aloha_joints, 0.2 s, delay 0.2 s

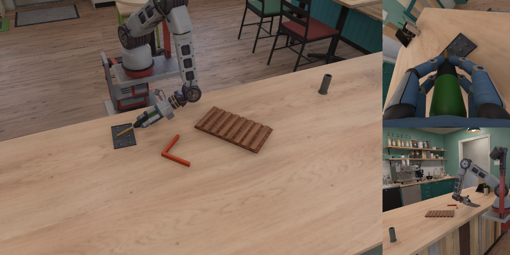R joints -16 47 120 -64 69 -58, 726 -97 67, -7 -89 -45, -67 38 -64, 7, tips 20 -10 145, 18 13 146, -18 13 145, -18 -12 146. Torso joints 355. Base. Camera 1757 -284 928, -70 28 -66, 38 93 0
[-0.278, 0.817, 2.092, -1.116, 1.203, -1.008, 0.06, 0.020, -0.010, 0.145, 0.018, 0.013, 0.146, -0.018, 0.013, 0.145, -0.018, -0.012, 0.146, 0.355, 0.000, 0.000, 0.000]

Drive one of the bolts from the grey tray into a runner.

[-0.308, 0.821, 2.074, -1.083, 1.214, -1.017, 0.00, 0.019, 0.003, 0.139, 0.018, -0.010, 0.135, -0.018, -0.006, 0.136, -0.018, 0.010, 0.135, 0.355, 0.000, 0.000, 0.000]
